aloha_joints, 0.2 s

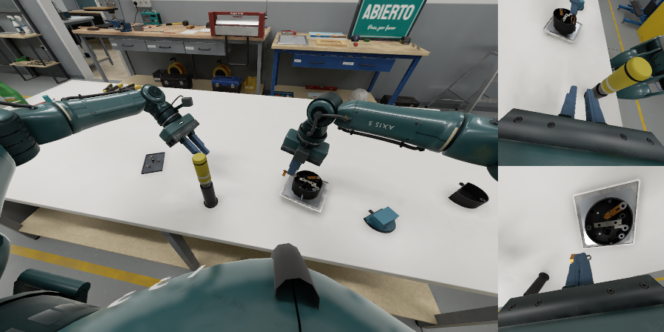R joints 90 24 -96 87 -86 74 77, 500 -46 128, 2 17 -99, -26 -95 -17, 0. L joints 86 52 -98 71 138 -81 -89, 498 235 152, -21 -69 -69, -97 21 9, 17. Torso joints 352. Base. Camera 109 15 522, 69 13 -71, 18 -98 0
[1.508, 0.900, -1.707, 1.243, 2.414, -1.408, -1.548, 0.15, 1.574, 0.422, -1.683, 1.518, -1.503, 1.300, 1.347, 0.00, 0.352, 0.000, 0.000, 0.000]

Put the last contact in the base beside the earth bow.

[1.508, 0.899, -1.707, 1.243, 2.414, -1.408, -1.548, 0.15, 1.597, 0.454, -1.717, 1.532, -1.515, 1.353, 1.555, 0.00, 0.352, 0.000, 0.000, 0.000]
